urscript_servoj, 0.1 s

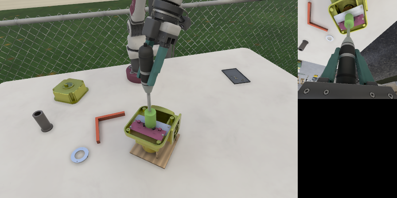R joints -4 32 62 -52 93 46, 508 -60 321, 18 -38 -91, 91 41 1, 35. Camera 866 -125 561, -74 15 -65, 22 97 -4
servoj([-0.0753, 0.5564, 1.0768, -0.9114, 1.6230, 0.7961])
rq_move(142)

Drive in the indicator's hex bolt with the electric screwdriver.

servoj([-0.0737, 0.5553, 1.0917, -0.9018, 1.6051, 0.8063])
rq_move(174)
